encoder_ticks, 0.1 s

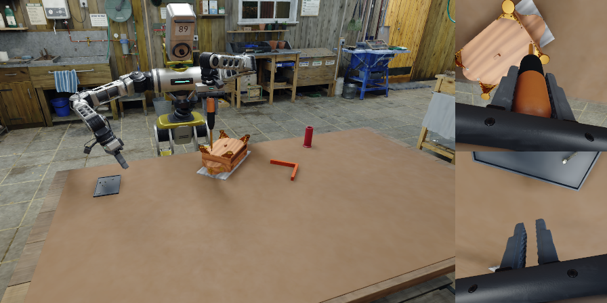R joints 64 65 -68 89 -81 74 84, 478 -317 834, 12 38 -92, -89 -37 -27, 14. L joints 110 15 -92 70 -72 99 55, 501 60 1040, 0 0 -100, 0 -100 0, 33. Torso joints 340. Base. Camera 1610 -195 1407, -86 25 -44, 29 96 0
2778,2792,1271,3061,1123,2886,3000,14,3304,2224,997,2840,1226,3179,2678,33,340,0,0,2048

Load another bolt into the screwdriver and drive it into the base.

2815,2762,1246,3006,1054,2946,3208,14,3305,2224,998,2840,1227,3179,2678,0,340,0,0,2048
